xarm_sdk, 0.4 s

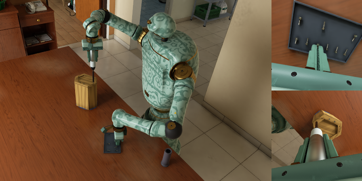R 489 -107 373, 0 0 -100, 99 -17 0, 31. L 455 246 15, 0 0 -100, -29 -96 0, 2. Base. Camera 835 1080 1133, -38 -69 -62, -90 42 9
right.set_servo_cartesian([489.2, -107.4, 372.6, -179.7, -0.1, 80.1])
right.set_gripper_position(236)
left.set_servo_cartesian([454.7, 246.2, 15.0, 179.8, 0.2, -17.0])
left.set_gripper_position(19)
base.move(0.0, 0.0, 0.0)

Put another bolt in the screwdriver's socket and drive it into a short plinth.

right.set_servo_cartesian([490.5, -110.9, 374.0, -179.7, -0.1, 80.1])
right.set_gripper_position(0)
left.set_servo_cartesian([454.8, 247.0, 13.5, 179.9, 0.3, -16.9])
left.set_gripper_position(40)
